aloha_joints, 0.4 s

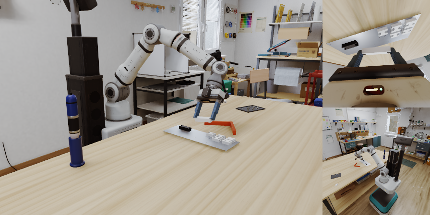R joints 80 34 88 -41 68 -49, 26 -594 845, -60 -5 -80, -15 -97 17, 81. Torso joints 306. Base. Camera -865 -1097 1147, 74 62 -25, 64 -77 0
[1.400, 0.595, 1.531, -0.711, 1.184, -0.860, 0.73, 0.306, 0.000, 0.000, 0.000]

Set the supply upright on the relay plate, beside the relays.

[1.468, 0.739, 1.390, -0.816, 1.273, -1.044, 0.67, 0.306, 0.000, 0.000, 0.000]
